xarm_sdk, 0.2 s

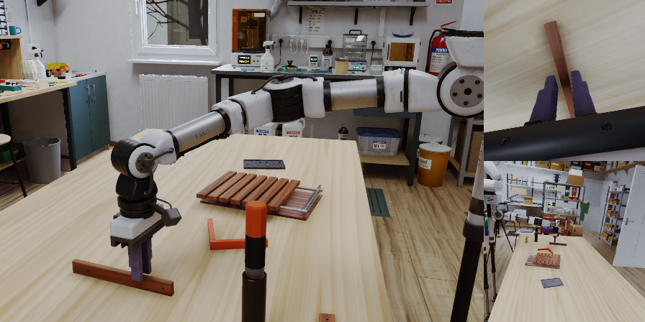R 838 226 38, 0 0 -100, 20 98 0, 19. Base. Camera 533 957 494, 15 -94 -29, -99 -16 1
arm.set_servo_cartesian([838.3, 226.4, 37.9, 179.8, -0.3, 168.3])
arm.set_gripper_position(146)
base.move(0.0, 0.0, 0.0)

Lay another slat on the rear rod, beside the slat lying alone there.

arm.set_servo_cartesian([837.4, 222.3, 30.7, 179.9, -0.3, 168.3])
base.move(0.0, 0.1, 0.0)
